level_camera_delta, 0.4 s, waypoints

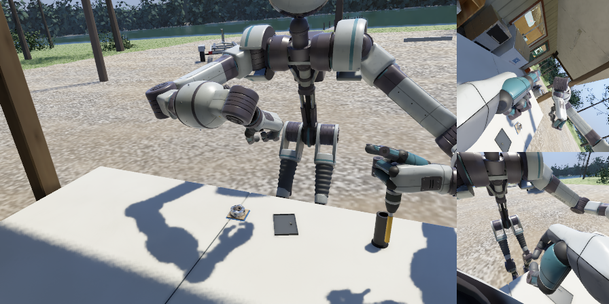R 76 388 978, -19 83 53, 94 0 33, 0, tips 24 44 133, 27 73 135, 9 55 93. L 319 345 705, -49 -1 87, 87 -7 48, 0, tips 84 -118 98, 32 -44 78, 7 -43 73. Base. Camera 675, -3 39 92, 100 8 0

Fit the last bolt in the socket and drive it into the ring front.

R555512485493448496500t500500500i500500500m500500500 L500499500499500500500t499499500i500495496m500495496 B500500500
